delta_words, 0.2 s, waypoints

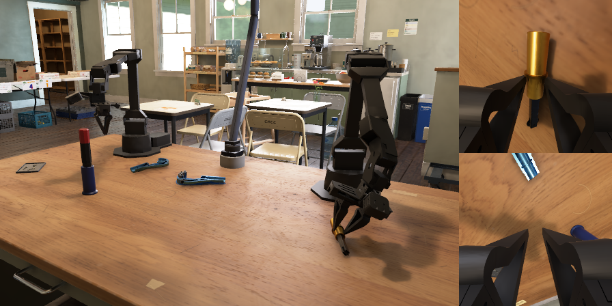R -443 281 1323, 0 100 -1, 43 -1 -90, 19. L 274 426 854, -38 92 9, 92 39 -5, 24. Camera 450, 0 26 96, 100 0 0

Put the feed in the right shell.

R right 0 close 1 L left 1 away 2 tipright 3 close 10
